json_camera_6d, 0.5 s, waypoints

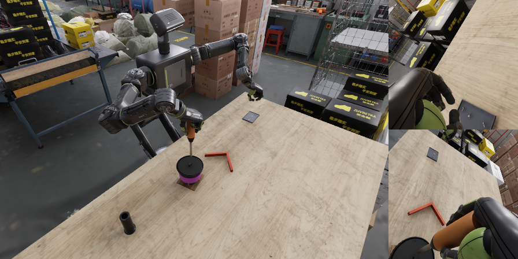R -14 6 893, 1 77 64, 83 -36 42, 28, tips 15 26 124, 24 70 125, 6 68 125, -10 43 56, -22 42 51. L 381 -179 1349, 0 77 64, -96 17 -20, 2, tips 17 -35 106, 18 -59 108, 6 -43 74, -10 -41 66, -21 -39 60. Base. Camera 884, -1 -77 -64
{"right": {"position": [-0.014, 0.006, 0.893], "rotation": [-0.554, -0.530, 0.643, 0.833, -0.361, 0.419], "gripper": 0.028, "thumb": [0.015, 0.026, 0.124], "index": [0.024, 0.070, 0.125], "middle": [0.006, 0.068, 0.125], "ring": [-0.010, 0.043, 0.056], "little": [-0.022, 0.042, 0.051]}, "left": {"position": [0.381, -0.179, 1.349], "rotation": [0.264, 0.619, -0.739, -0.964, 0.171, -0.202], "gripper": 0.002, "thumb": [0.017, -0.035, 0.106], "index": [0.018, -0.059, 0.108], "middle": [0.006, -0.043, 0.074], "ring": [-0.010, -0.041, 0.066], "little": [-0.021, -0.039, 0.060]}, "base": [0.000, 0.000, 0.000]}

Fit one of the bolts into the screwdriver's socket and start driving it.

{"right": {"position": [-0.019, 0.010, 0.889], "rotation": [-0.550, -0.531, 0.645, 0.835, -0.357, 0.418], "gripper": 0.013, "thumb": [0.017, 0.046, 0.119], "index": [0.022, 0.059, 0.123], "middle": [0.006, 0.057, 0.120], "ring": [-0.010, 0.043, 0.056], "little": [-0.021, 0.040, 0.052]}, "left": {"position": [0.390, -0.178, 1.373], "rotation": [-0.096, 0.638, -0.764, -0.995, -0.059, 0.076], "gripper": 0.003, "thumb": [0.018, -0.035, 0.106], "index": [0.018, -0.059, 0.108], "middle": [0.007, -0.043, 0.074], "ring": [-0.010, -0.041, 0.067], "little": [-0.021, -0.039, 0.060]}, "base": [0.000, 0.001, 0.000]}
